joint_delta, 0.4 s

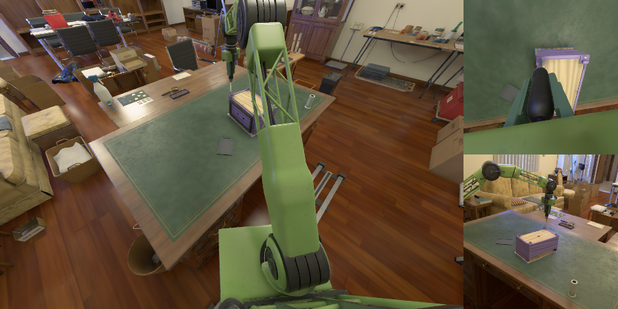R joints -6 47 60 0 73 144, 1049 102 303, 0 0 -100, 67 -74 0, 30. Torso joints 580. Base. Head -5 50. Camera 16 188 737, 64 -6 -77, -9 -100 0

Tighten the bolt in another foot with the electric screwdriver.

R500502503500495500490
